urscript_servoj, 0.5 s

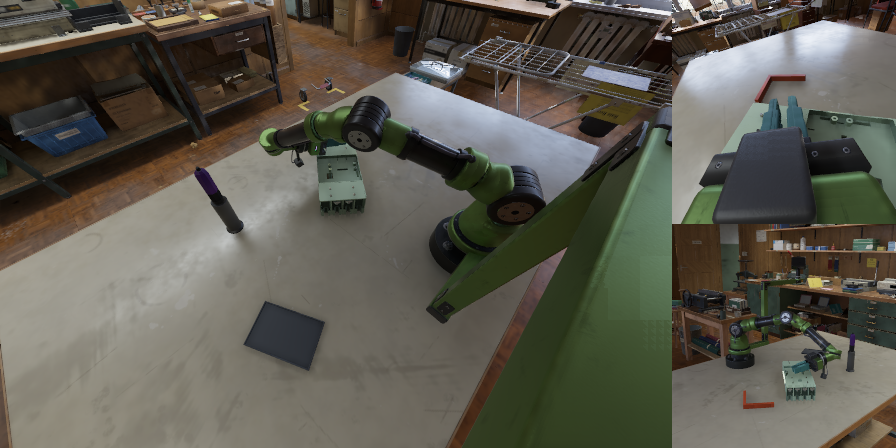R joints -28 69 -18 55 -94 137 76, 467 -13 115, -34 -92 -21, -94 34 2, 13. Camera 31 449 536, 41 -41 -81, -71 -71 0
servoj([-0.4817, 1.2046, -0.3220, 0.9672, -1.6476, 2.3987, 1.3250])
rq_move(219)

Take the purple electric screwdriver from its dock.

servoj([-0.5269, 1.0647, -0.2812, 1.0980, -1.6337, 2.3299, 1.3119])
rq_move(104)
